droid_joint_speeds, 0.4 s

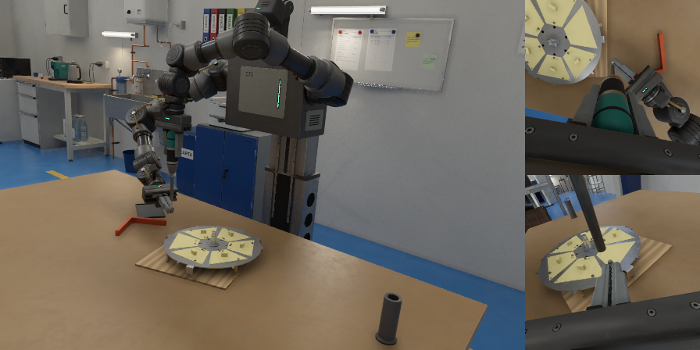R joints 49 40 -99 95 11 12 -128, 501 -62 858, 33 91 -25, 94 -34 0, 2. L joints 113 -10 -114 84 -64 26 10, 500 -52 1052, 0 0 -100, 9 -100 0, 36. Torso joints 790. Base. Camera 1362 953 1353, -77 -58 -26, -61 79 7

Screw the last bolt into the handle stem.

[0.02, 0.04, 0.00, 0.08, -0.01, -0.05, 0.00, 1.00, -0.02, 0.00, 0.03, -0.02, -0.04, -0.02, 0.17, 1.00, 0.000, 0.000, 0.000, 0.000]
